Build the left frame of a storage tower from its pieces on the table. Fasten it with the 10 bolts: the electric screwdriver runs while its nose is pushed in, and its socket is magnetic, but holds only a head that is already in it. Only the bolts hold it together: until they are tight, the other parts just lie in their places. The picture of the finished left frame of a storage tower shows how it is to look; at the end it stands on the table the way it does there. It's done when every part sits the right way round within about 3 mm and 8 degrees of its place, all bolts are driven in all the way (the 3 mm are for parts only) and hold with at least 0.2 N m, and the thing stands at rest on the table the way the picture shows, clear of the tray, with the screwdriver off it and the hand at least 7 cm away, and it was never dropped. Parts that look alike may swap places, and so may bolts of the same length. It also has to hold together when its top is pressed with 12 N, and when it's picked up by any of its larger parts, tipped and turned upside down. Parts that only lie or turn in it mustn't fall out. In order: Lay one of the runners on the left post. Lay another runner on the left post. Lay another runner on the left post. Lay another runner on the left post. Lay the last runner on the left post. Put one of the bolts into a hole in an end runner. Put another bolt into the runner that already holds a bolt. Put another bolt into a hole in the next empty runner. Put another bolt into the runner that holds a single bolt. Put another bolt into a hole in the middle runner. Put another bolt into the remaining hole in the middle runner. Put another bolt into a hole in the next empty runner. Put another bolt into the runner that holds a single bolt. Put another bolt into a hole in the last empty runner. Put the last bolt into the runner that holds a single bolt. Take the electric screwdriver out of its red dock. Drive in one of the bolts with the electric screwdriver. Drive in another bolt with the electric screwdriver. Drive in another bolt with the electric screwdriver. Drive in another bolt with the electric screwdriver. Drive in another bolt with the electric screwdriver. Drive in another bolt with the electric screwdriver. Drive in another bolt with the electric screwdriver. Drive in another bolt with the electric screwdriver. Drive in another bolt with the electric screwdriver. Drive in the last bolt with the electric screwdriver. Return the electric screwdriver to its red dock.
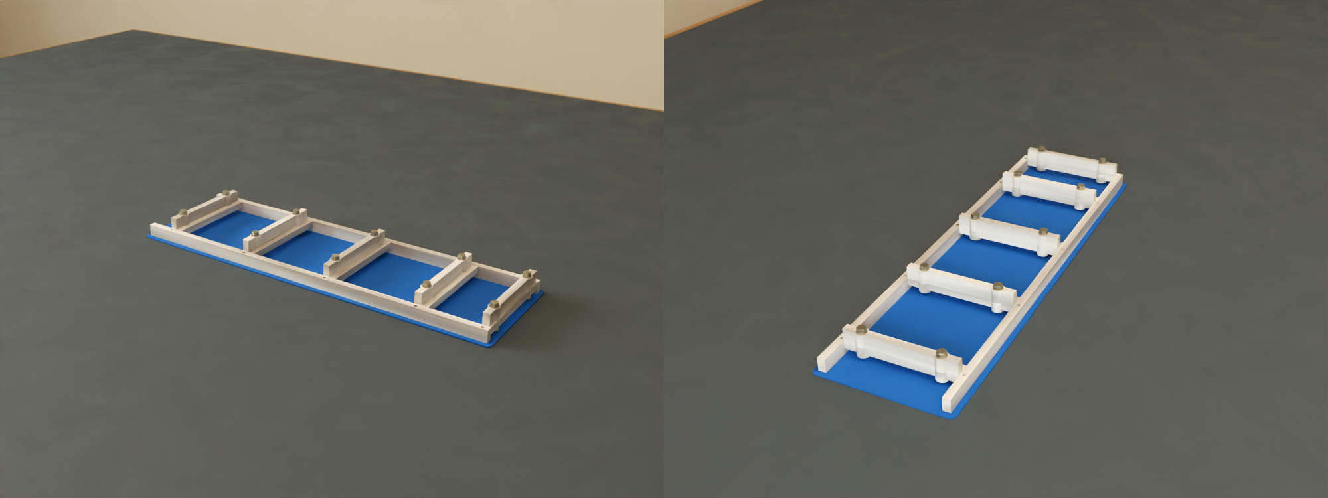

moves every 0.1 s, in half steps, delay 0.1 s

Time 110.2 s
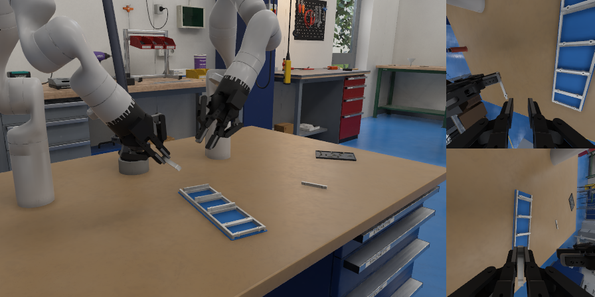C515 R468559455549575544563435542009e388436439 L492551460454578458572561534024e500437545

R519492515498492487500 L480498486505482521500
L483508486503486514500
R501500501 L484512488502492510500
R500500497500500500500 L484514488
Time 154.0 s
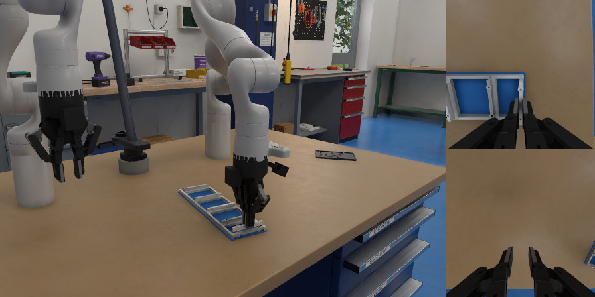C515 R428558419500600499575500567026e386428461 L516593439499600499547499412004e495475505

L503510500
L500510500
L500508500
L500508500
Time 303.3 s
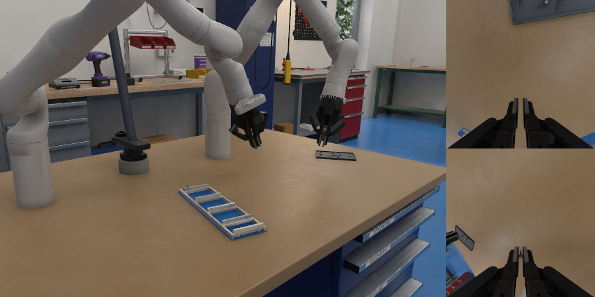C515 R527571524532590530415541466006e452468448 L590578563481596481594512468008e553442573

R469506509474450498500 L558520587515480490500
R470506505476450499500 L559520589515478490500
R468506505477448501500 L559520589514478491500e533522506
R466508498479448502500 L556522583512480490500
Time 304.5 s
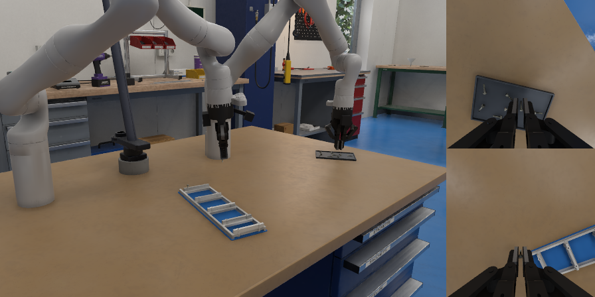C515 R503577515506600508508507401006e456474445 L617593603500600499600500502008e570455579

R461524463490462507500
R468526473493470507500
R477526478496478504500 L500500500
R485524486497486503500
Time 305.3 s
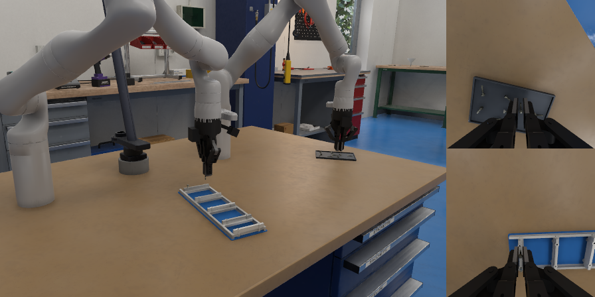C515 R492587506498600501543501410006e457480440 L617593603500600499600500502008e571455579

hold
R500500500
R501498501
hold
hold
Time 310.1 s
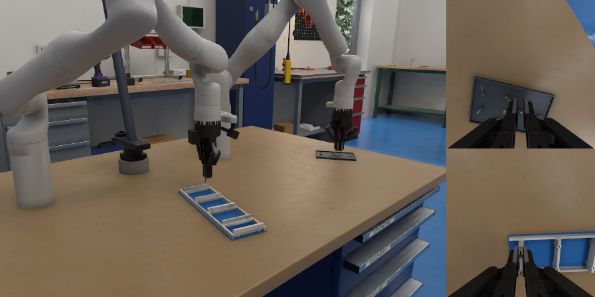C515 R492588506498600501543502410006e457480440 L617593603500600499600500502008e571455579

R499508499
R499506499
R499506499
Re503508497
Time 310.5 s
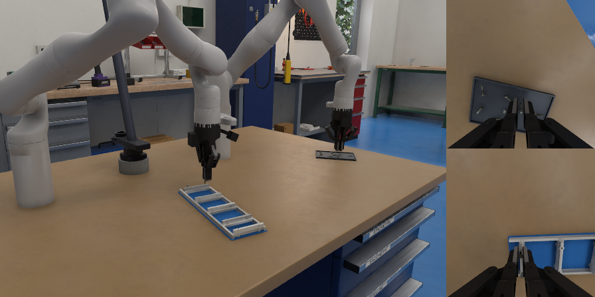C515 R492590506498600501543501410006e458481440 L617593603500600499600500502008e571455579

R500502500
hold
hold
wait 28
R500504500
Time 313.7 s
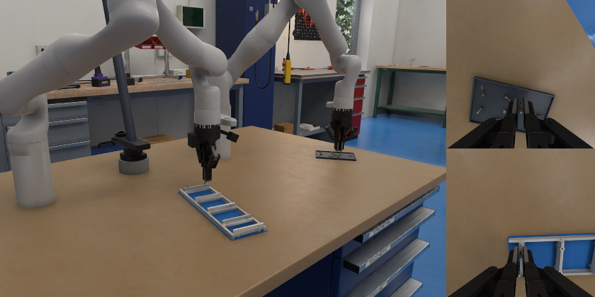C515 R492590506498600501543501410006e458482440 L617593603500600499600500502008e571455579

R500506500
R499508501
R499508501
R499508499
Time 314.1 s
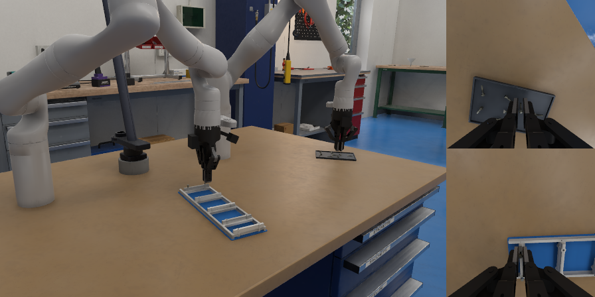C515 R492592506498600501543501410006e458483440 L617593603500600499600500502008e571455579

R500506500
R500504500
R500504500
hold
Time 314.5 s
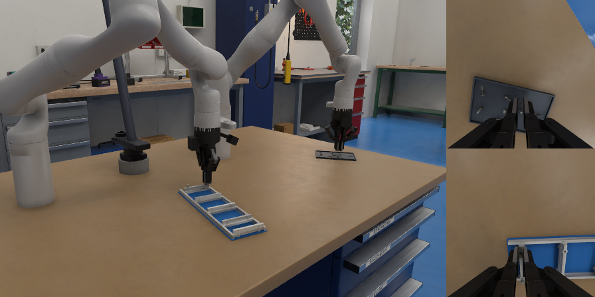C515 R492593506498600500543501410006e459483440 L617593603500600499600500502008e571455579

hold
hold
hold
hold
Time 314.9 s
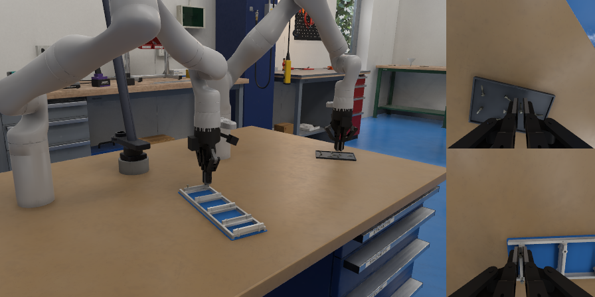C515 R492593506498600500543501410006e459483440 L617593603500600499600500502008e571455579

hold
hold
hold
hold
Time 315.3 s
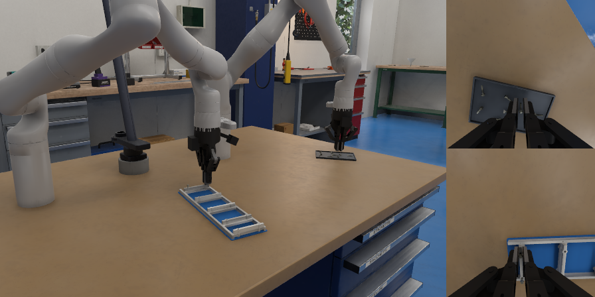C515 R492593506498600500543501410006e459483440 L617593603500600499600500502008e571455579

hold
hold
hold
hold
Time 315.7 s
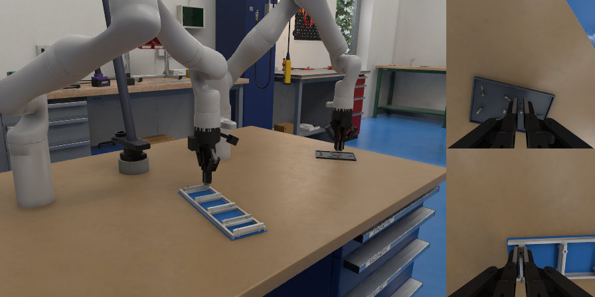C515 R492593506498600500543501410006e459483440 L617593603500600499600500502008e571455579

hold
hold
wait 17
R500504500500502500500
R500504500500512500500
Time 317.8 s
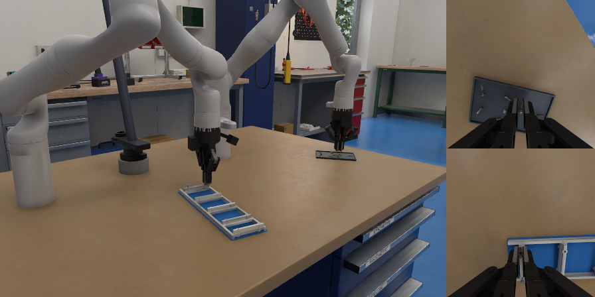C515 R492593506498600500543501410006e459483440 L617593603500600499600500502008e571455579

R500504497500524500500
R500506497500540500500e489466520
R500506497500554500500e481440540
R501506496500560500500
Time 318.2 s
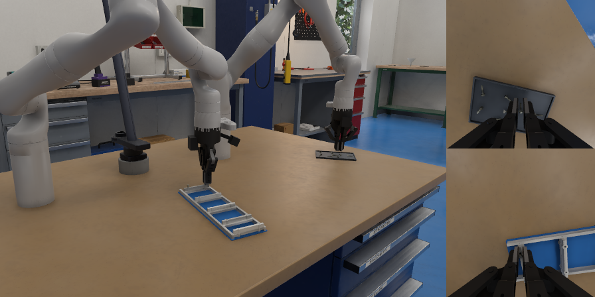C515 R492593506498600501527501404006e458480442 L617593603500600499600500502008e571455579

R501506496500560500500
R500506494500560500500
R500506494499560499500
R498506496499562499500
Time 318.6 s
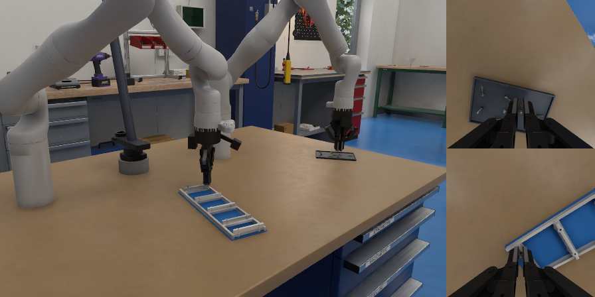C515 R492593505498600502483501401006e455472447 L617593603501600499600500502008e571455579

R498506496500562500500
R498506496500562500500
R497506494500562500500
R497504494500562500500
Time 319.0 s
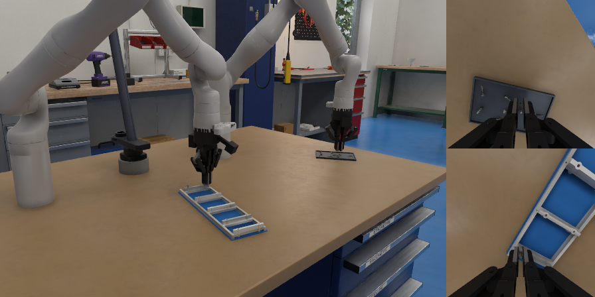C515 R492593503499600502442501419006e453467451 L617593603501600499600500502008e571455579

R496504496500562500500
R496506496497562500500
R496506496497560500500
R494506497500560500500
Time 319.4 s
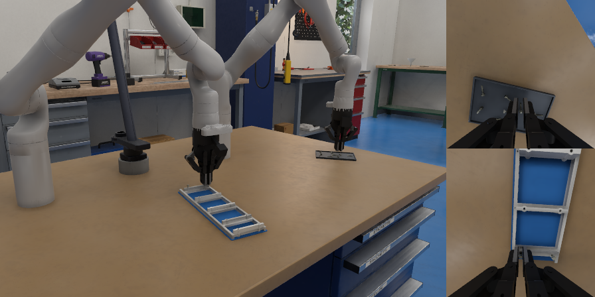C515 R491593503500600502412501453006e451462456 L617593603501600499600500502008e571455579

R494506497500562500500
R494504497499562501500
R493504499499562501500
R493504499500562500500
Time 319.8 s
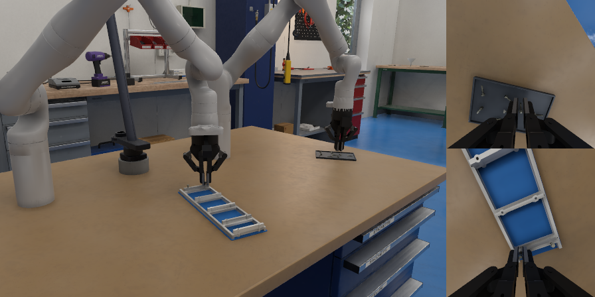C515 R490593502501600502400501496006e449458461 L617593603501600499600500502008e571455579

R492504500500562500500
R493504502499562501500
R494504503500562503500
R494504503500560503500
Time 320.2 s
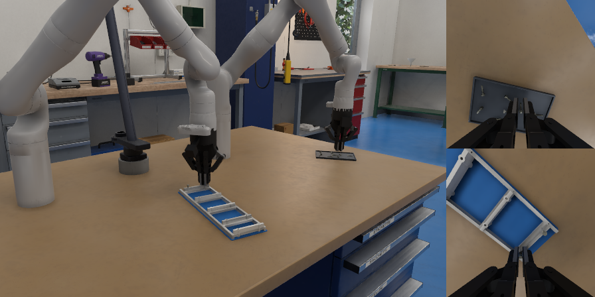C515 R488593502503600501408502540006e447455468 L617593603501600499600500502008e571455579

R494504503500560500500
R494504503500562500500
R496504504500562500500
R496504504500560503500
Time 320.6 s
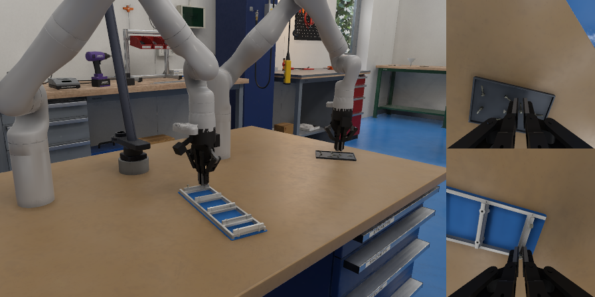C515 R487593503503600500435501576006e446452474 L617593603501600499600500502008e571455579

R497506506499560501500
R497504506500562500500
R497504506500562500500
R497504506501562501500
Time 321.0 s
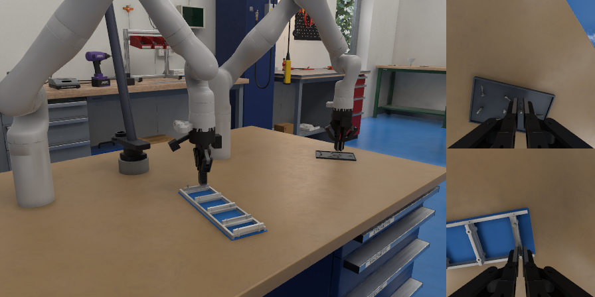C515 R486593504502600499475502597006e445451480 L617593603501600499600500502008e571455579

R499504504500560500500
R499504504500560500500
R500504506500562500500
R500504506501562501500
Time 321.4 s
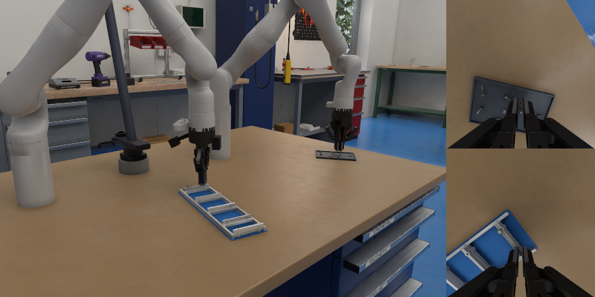C515 R486593505502600498520501598006e443450486 L617593603501600499600500502008e571455579

R500504506500562500500
R500504506500562500500
R502504504500560500500
R502504504501560501500
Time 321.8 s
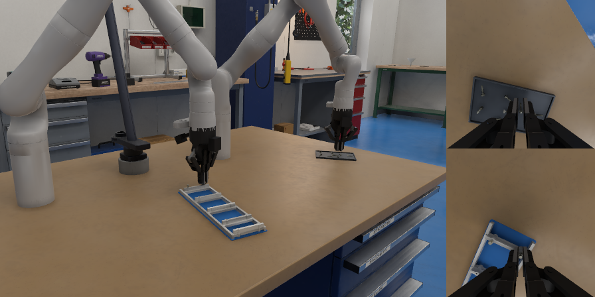C515 R487593507501600498561501579006e442449493 L617593603501600499600500502008e571455579

R502504504500562500500
R503504503500562500500
R503504503500560500500
R503504503500560500500
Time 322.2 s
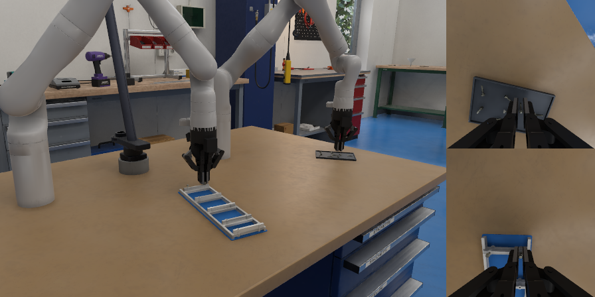C515 R488593507500600498590501544006e442449498 L617593603501600499600500502008e571455579

R503504503500562500500
R504504501500562500500
R503504500500562500500
R503504500500562500500
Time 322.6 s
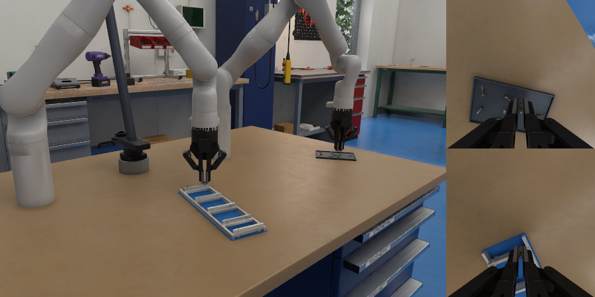C515 R489593508499600499600501501006e441450504 L617593603501600499600500502008e571455579

R503504500500562500500
R503504500500560500500
R501504499500560500500
R503504497500562500500
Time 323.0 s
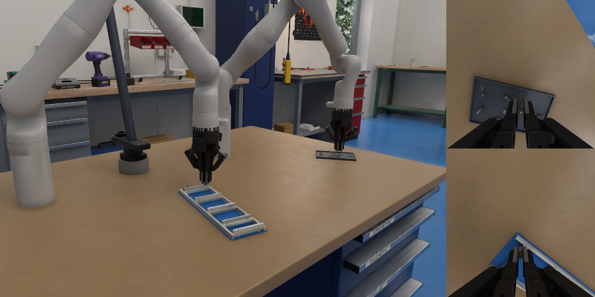C515 R490593507499600499590501457006e441451509 L617593603501600499600500502008e571455579

R503502497499562501500
R503504497499562501500
R501504496500562500500
R501502496500562500500
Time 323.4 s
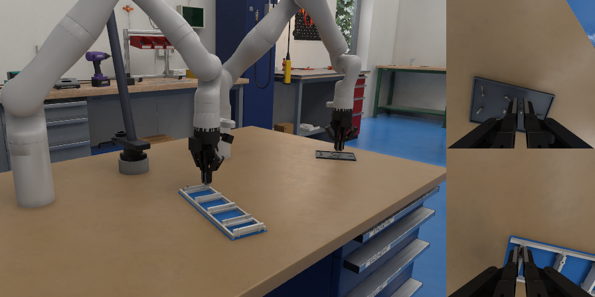C515 R491593507498600500562501422006e440453514 L617593603500600499600500502008e571455579

R501502496500560500500
R500502497499560501500e499508521
R500502497499560501500
R500502497500552500500
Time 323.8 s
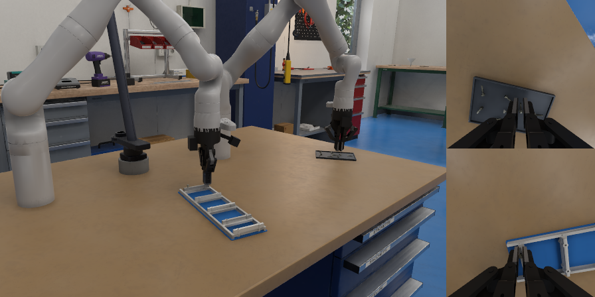C515 R492593506498600501522502402006e440454519 L617593603500600499600500502008e571455579

R500502497500538500500
R499502499500522500500
hold
hold
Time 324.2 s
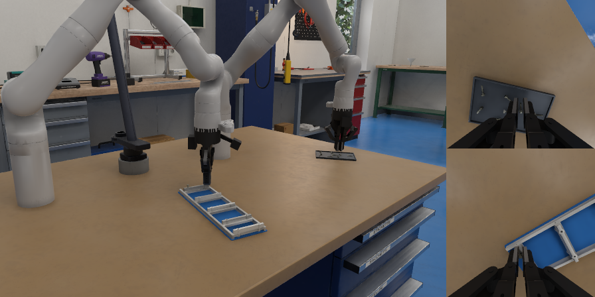C515 R492593505498600502492502400006e440455522 L617593603500600499600500502008e571455579

hold
hold
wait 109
L500500497
L501500496500498500500e500502489
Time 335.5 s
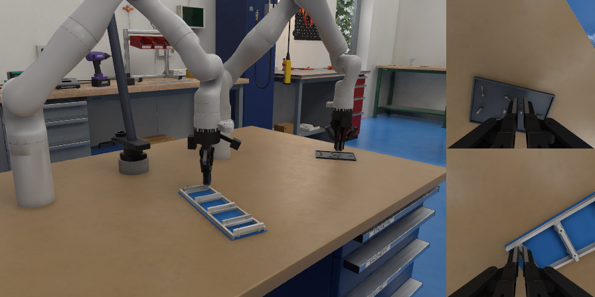C515 R492593505499600502492502400006e440455522 L617593603500600499600500502008e571455579

L500502494
L498504493500498500500
L498506493500498500500
L500506492500498500500
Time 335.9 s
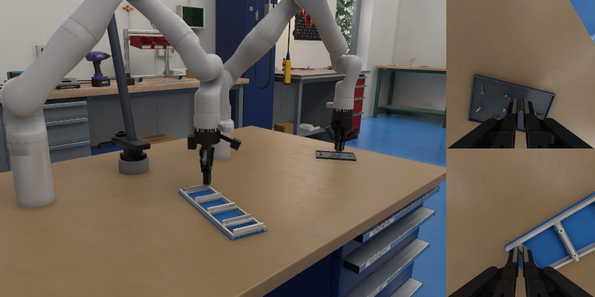C515 R492593505499600502492502400006e440455522 L617594602501600499600500503008e571456577

L500508494
L500508497
L500508500
L500508500
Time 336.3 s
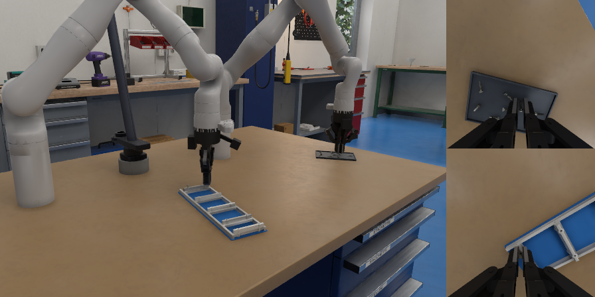C515 R492593505499600502492502400006e440455522 L617595601500600499600500504008e571457577

L500508500
L500508500
L500506500
L499508499
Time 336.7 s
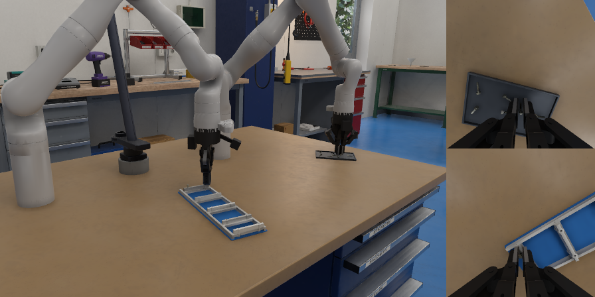C515 R492593505499600502492502400006e440455522 L617597601501600499600499504008e572457577

R500500500 L500500500
hold
hold
L500500500
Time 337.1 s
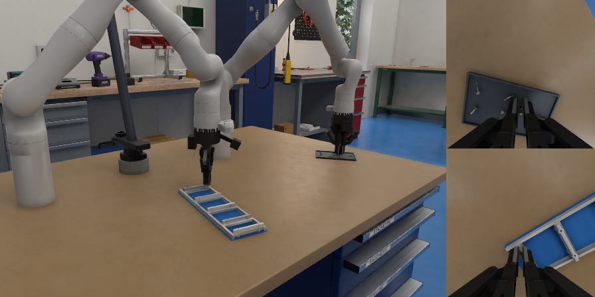C515 R492593505499600502492502400006e440455522 L617597601500600499600500504008e572457577

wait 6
L500500500500500500495
hold
hold
hold
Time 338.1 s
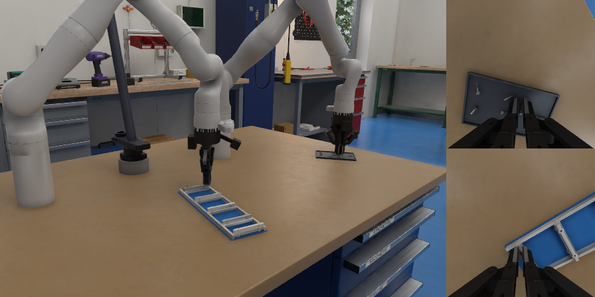C515 R492593505499600502492502400006e440455522 L617597601501600499600499504002e572457577

hold
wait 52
R500500500500500500514
R500500500500500500508
hold
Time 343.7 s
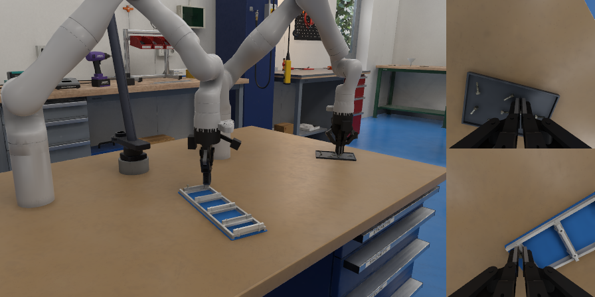C515 R492593505499600502492502400006e440455522 L617597601501600499600499504002e572457577

hold
hold
R500496500 L497494500
R500490500 L499486499
